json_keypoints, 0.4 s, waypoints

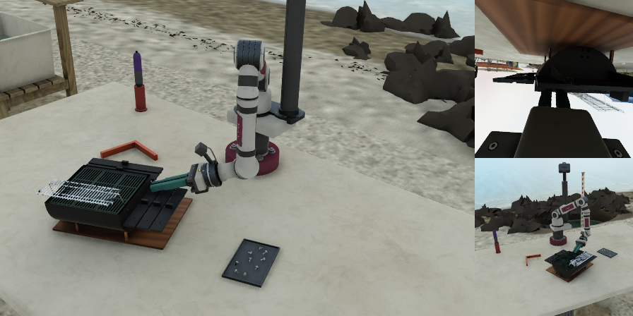R 392 -13 91, 56 -78 -29, 81 58 1, 6. Camera 1178 902 839, -68 -55 -49, -64 77 1
{"arm": {"points": [325.3, 79.9, 125.9, 381.4, -21.1, 90.9, 403.0, -5.7, 91.1]}}

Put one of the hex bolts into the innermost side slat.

{"arm": {"points": [324.9, 81.7, 123.4, 378.7, -22.1, 91.7, 405.9, -2.4, 91.1]}}
